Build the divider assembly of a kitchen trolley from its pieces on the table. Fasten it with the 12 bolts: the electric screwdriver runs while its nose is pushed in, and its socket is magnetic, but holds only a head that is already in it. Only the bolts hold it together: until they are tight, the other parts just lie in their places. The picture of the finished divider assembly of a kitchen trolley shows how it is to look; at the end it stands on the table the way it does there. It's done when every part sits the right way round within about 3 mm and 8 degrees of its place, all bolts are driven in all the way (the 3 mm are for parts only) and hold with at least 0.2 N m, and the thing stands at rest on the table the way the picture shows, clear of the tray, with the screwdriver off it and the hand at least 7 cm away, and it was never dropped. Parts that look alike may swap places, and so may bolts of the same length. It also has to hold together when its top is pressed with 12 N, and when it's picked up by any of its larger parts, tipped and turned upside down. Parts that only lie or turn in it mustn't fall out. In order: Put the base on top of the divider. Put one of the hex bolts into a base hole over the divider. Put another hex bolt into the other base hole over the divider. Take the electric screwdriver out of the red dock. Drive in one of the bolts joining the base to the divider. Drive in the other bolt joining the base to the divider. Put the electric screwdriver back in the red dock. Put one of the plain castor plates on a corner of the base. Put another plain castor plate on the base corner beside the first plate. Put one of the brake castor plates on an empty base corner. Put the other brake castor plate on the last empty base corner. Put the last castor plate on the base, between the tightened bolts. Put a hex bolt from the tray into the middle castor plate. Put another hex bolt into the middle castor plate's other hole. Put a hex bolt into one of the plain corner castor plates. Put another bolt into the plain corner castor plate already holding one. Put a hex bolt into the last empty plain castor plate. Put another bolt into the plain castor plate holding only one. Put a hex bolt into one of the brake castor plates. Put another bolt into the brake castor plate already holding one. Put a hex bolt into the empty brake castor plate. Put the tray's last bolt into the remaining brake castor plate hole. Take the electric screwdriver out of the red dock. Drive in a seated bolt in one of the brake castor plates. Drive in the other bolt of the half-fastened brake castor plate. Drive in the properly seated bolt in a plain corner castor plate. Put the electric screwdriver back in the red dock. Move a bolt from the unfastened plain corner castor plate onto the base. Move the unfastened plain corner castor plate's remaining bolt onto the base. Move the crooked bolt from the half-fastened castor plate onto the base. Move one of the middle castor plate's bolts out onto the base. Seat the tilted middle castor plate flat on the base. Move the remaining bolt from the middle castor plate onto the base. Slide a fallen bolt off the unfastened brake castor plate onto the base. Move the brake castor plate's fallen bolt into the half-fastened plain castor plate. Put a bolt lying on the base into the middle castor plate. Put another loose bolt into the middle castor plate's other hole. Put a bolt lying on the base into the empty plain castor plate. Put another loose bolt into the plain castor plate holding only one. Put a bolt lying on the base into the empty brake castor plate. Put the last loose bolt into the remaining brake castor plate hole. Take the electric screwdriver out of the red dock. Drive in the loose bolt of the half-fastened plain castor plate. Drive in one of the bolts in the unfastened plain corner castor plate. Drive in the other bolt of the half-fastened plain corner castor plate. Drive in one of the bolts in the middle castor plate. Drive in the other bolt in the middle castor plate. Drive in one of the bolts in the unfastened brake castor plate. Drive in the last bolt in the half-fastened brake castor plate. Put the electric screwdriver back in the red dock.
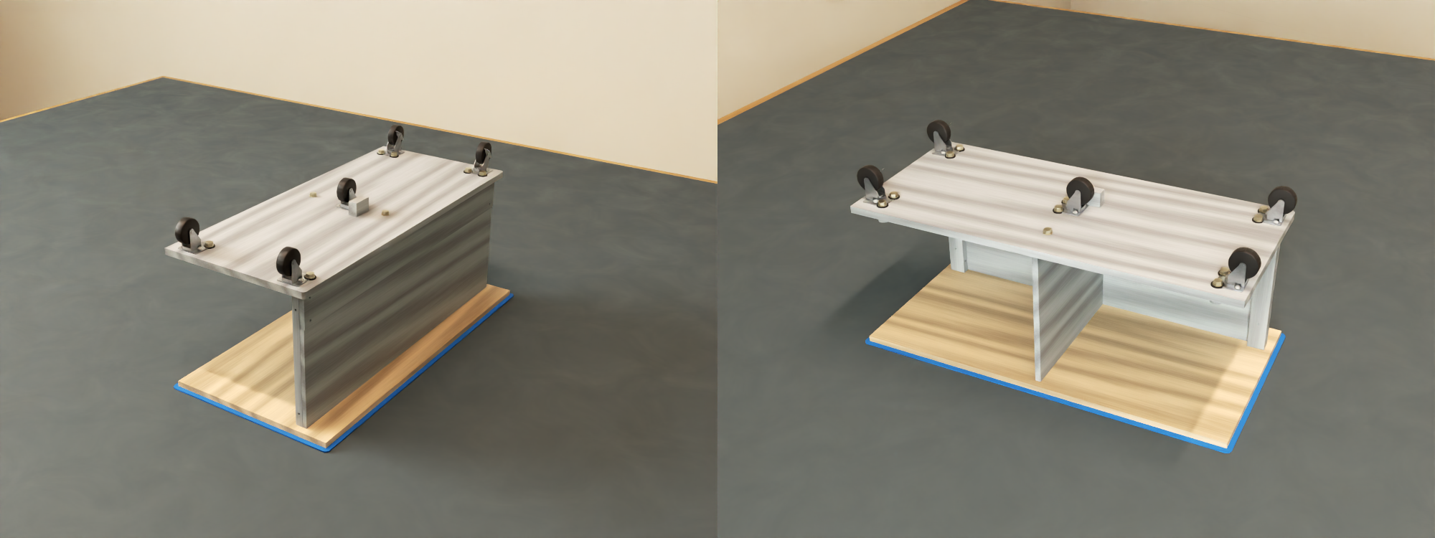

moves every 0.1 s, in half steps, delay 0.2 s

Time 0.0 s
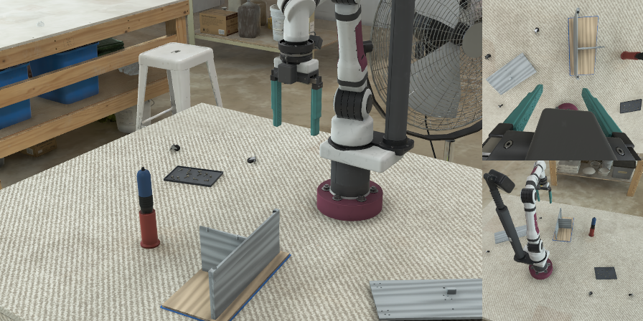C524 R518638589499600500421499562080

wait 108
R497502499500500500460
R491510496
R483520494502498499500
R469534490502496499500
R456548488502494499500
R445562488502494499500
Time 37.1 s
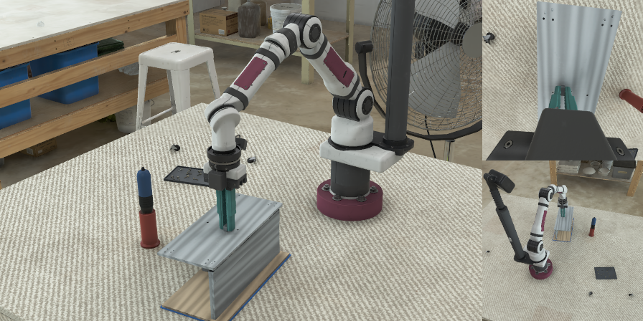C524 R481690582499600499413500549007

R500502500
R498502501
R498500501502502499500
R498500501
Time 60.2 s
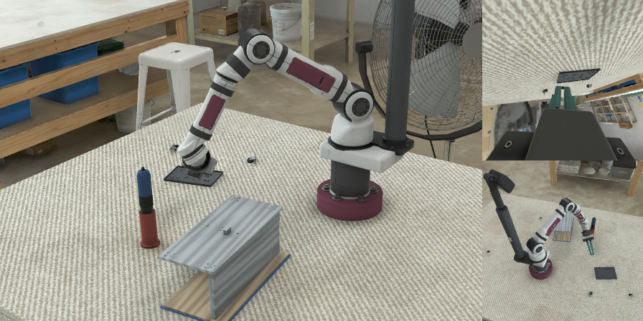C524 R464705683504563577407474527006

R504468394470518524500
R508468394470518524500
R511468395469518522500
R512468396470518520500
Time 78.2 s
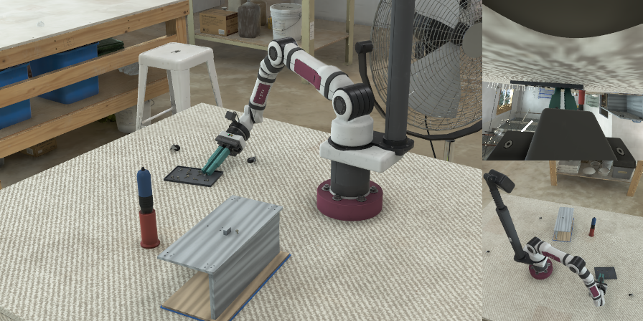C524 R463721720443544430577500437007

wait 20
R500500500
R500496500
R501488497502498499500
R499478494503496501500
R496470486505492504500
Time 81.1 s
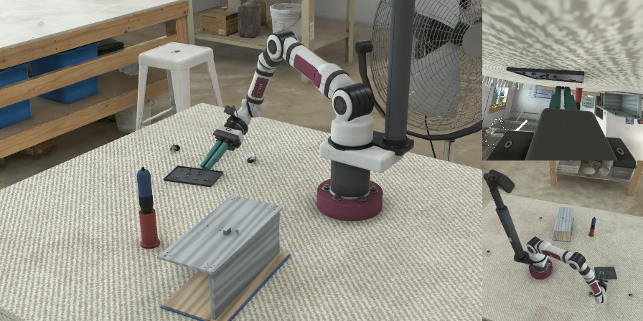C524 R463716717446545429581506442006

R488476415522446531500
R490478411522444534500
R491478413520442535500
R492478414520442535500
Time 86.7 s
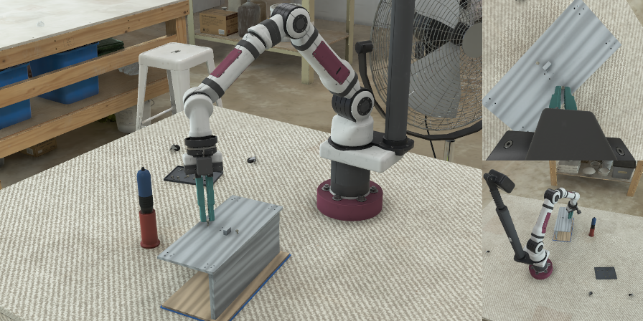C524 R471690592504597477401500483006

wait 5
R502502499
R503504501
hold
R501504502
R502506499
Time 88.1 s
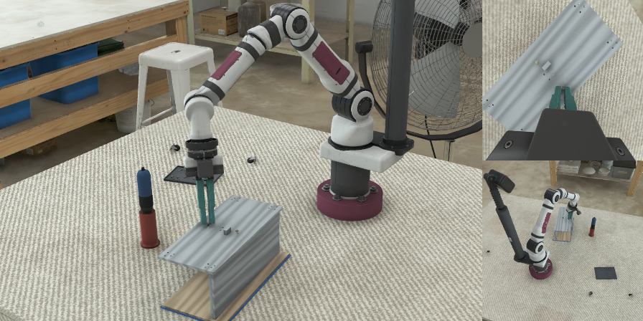C524 R471692592503597477401499484006

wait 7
R500504500
hold
R498504501500504500500
R498504501500508500500
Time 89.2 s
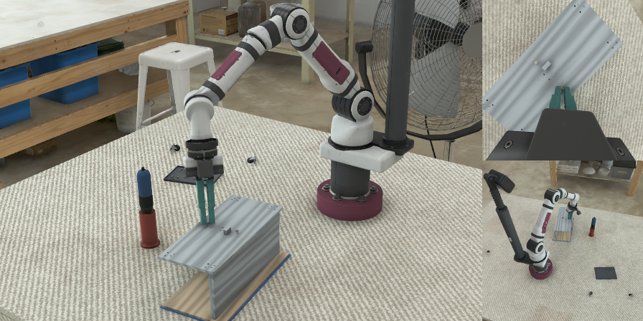C524 R471692592503597477401499484006

R500504500502514499500
R499502498502516499500
R499502498500518500500
R500502500500520500500
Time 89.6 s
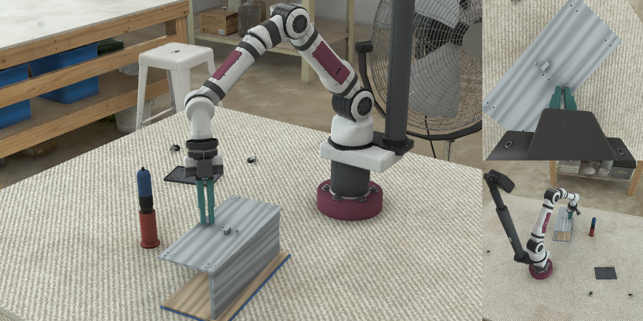C524 R471692592502597477401500489006

R500502500500520500500
R500502500500518500500
hold
hold
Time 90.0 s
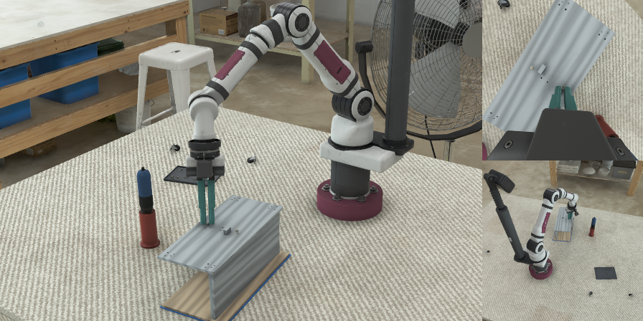C524 R471692592499597477400500503006

hold
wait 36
R500502500500500500505
R500502500500500500504
hold
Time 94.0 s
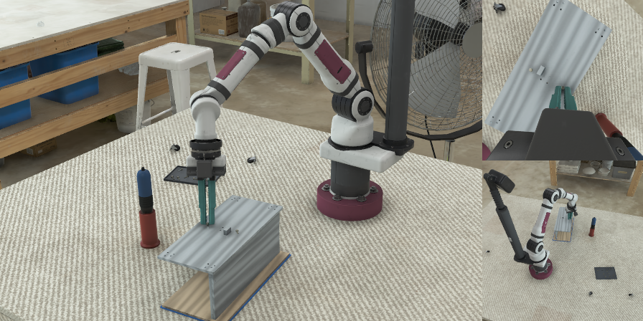C524 R471692592498597477400500507006

R500498500
R501494502
R499486503
R499476505500502500540
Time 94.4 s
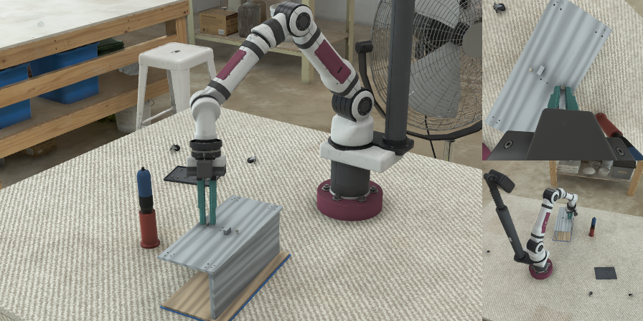C524 R471692592498597477400500507010

R494468513501506502540
R485464522501514502540
R472468532500528500540
R459476545498542501538
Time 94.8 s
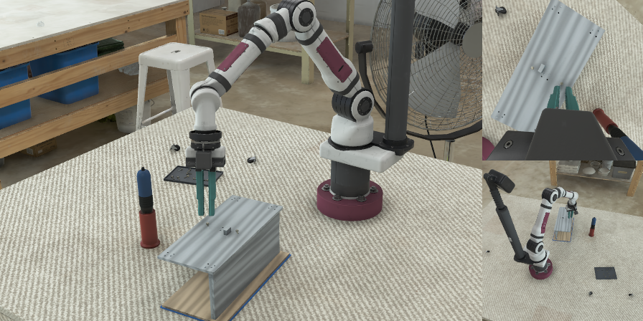C524 R470686594496597477401499511019

R451484556498552501500
R446490563496560500500
R449494568496566500500
R458492571497566502500
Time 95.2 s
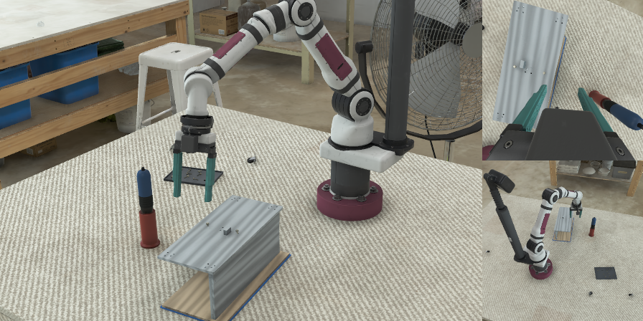C524 R461682604489597477409499542064

R462490570496566505500
R464486569494564510500
R464482562495558515500
R465480555496548516500
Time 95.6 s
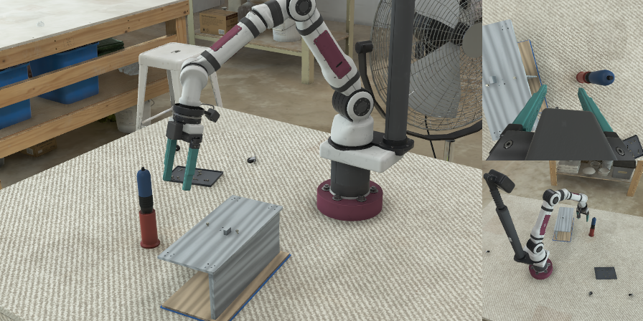C524 R451680619477595481439501579064

R468480541496534514500
R475484528498522513500
R486490515498512508500
R494496506
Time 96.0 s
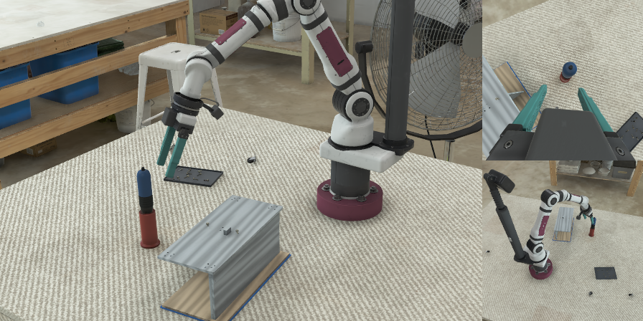C524 R444675629462592486466500594064

hold
hold
hold
hold
hold
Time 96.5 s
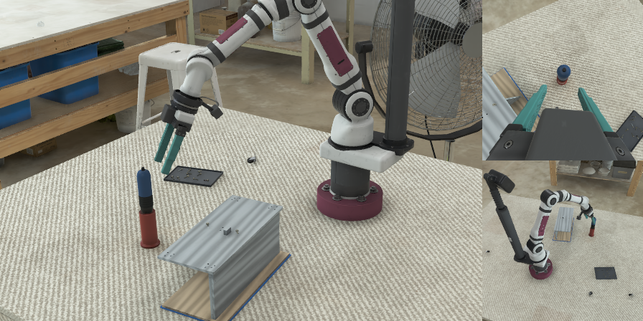C524 R442674630460591487469500595064

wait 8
R498504501
R495512499
R488524495501500502492
R480538493
R473550493500500500487
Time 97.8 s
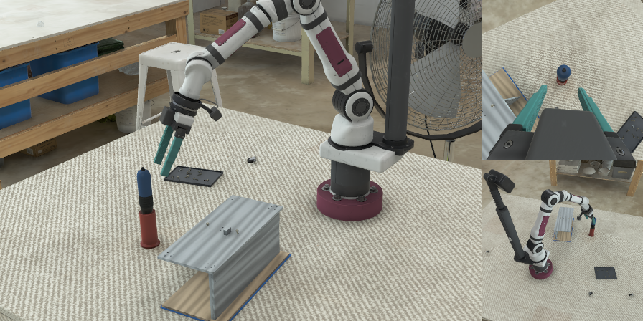C524 R442676630460591487469500595064

R467556491
R467558491
R469556490
R472550491501500502496
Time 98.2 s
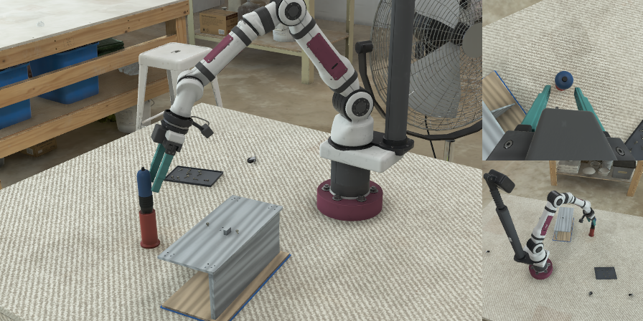C524 R436687628460591487469500595048

R477540492
R484528496
R492516498
R496506500
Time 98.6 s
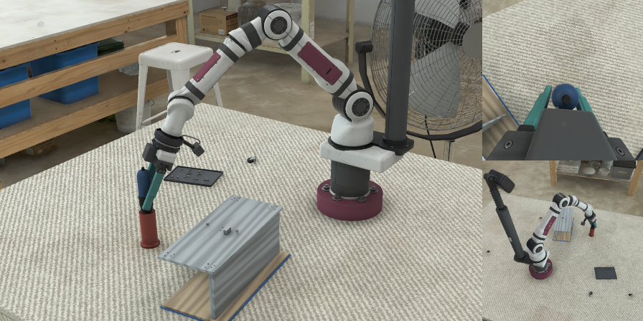C524 R430697626460591488469499595044

hold
hold
R500500500500500500460
R500500500500500500460
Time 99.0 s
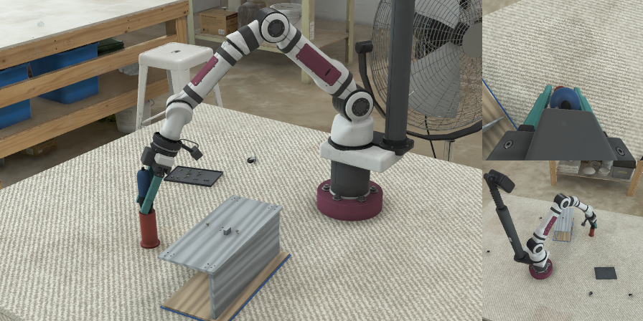C524 R429698626459591488469499595044

R500500500500500500460
R500500500500500500467
hold
hold
hold
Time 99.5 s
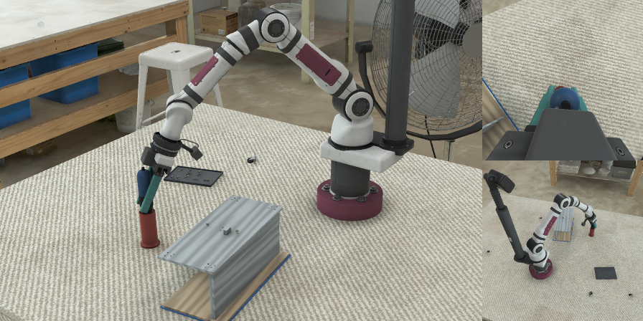C524 R429698626459591488469499595033

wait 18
R500498500
R500492500
R500480500
R500464500
R500446500
R498430501
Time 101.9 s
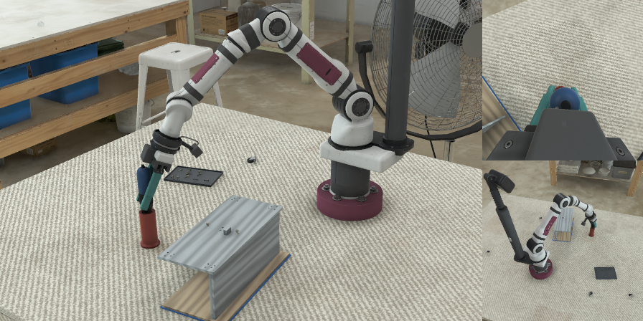C524 R430696626459591488469499595033

R501424497
R506424490500498500500
R518432476500494500500
R531444461500488500500
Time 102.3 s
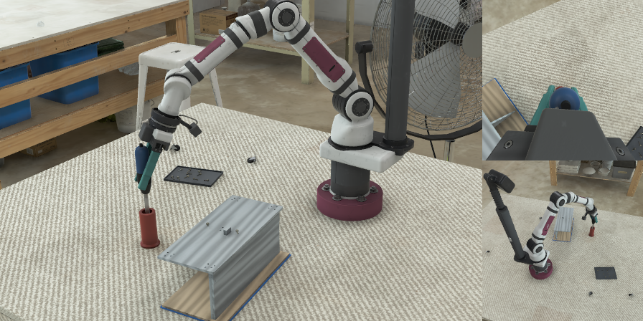C524 R430681626459591488469499595033

R546456443500484500500
R558466432500480500500
R568474426500478500500
R573476423499476498500
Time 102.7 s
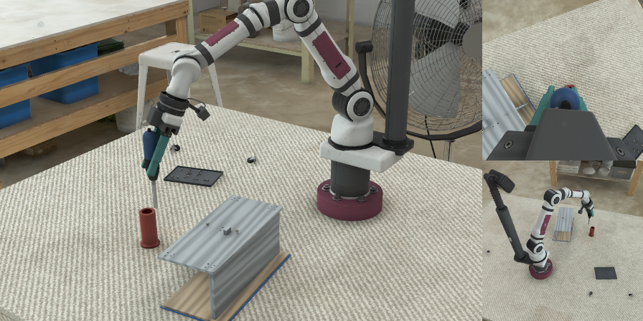C524 R438670617460590484461499592033

R579478424499476498500
R580478426499476498500
R582478430499476498500
R585480430499476498500
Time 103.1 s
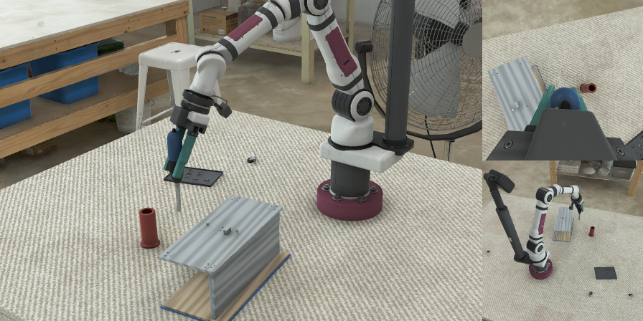C524 R454666601463590478446498584033

R585482435499474498500
R584482438499474498500
R577488446499478498500
R566492458499482498500
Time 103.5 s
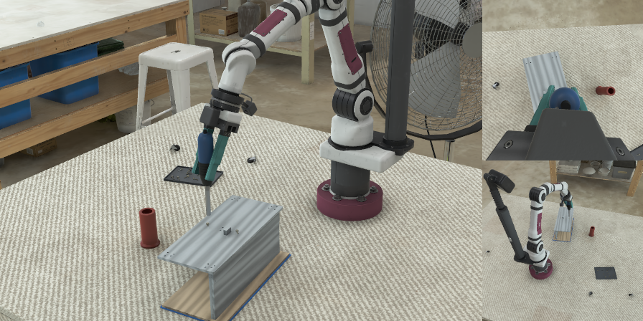C524 R471662588467590472433498574033

R548496470499486498500
R528498481499490498500
R513500490
R505500497
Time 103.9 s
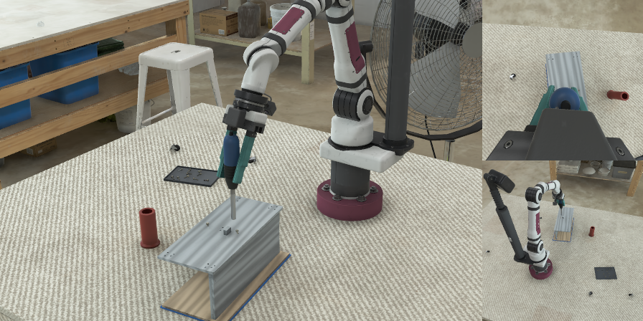C524 R483660580471590469425499566033

hold
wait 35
R500500500
R499502503497500499500
R497504506496500498500
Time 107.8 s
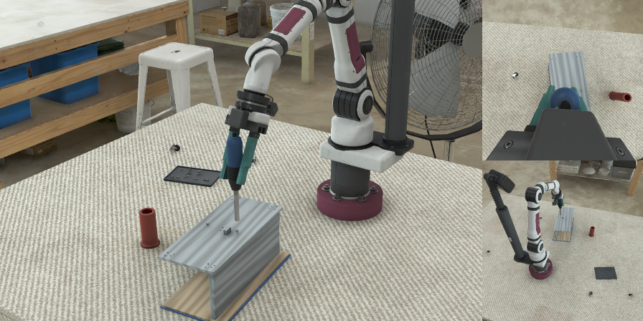C524 R485661579472590468424499565033

R498506508495500496500
R498506508495500496500
R497506506495500499500
R497508506495500499500
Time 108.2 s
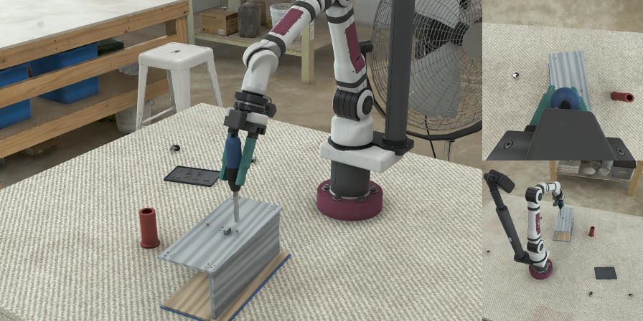C524 R484662580474590466424502565033

R499508505496500498500
R498508504496500498500
R498508504496500498500
R498508504496500498500
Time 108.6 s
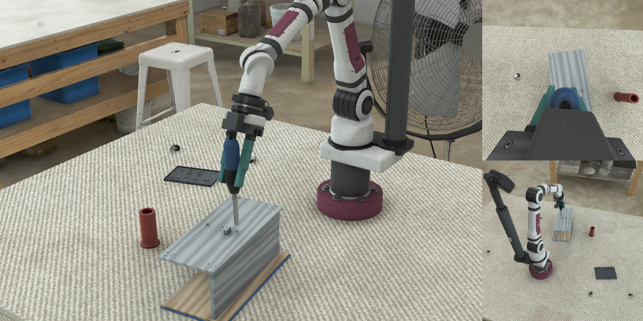C524 R484664581475589462424506564033

R499508503
R499508503499500498500
R501508502
R500506500
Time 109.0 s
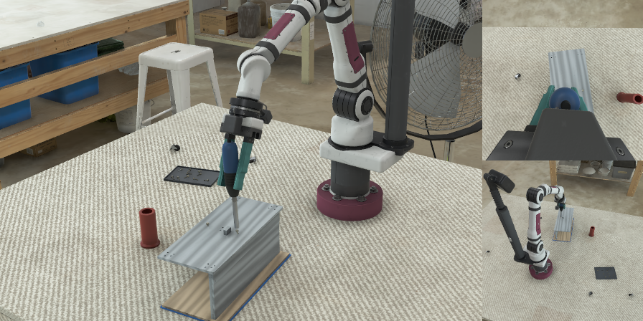C524 R483666582477589460424509564033

R500504500
R500506500500500500500
R500508500
R501508502
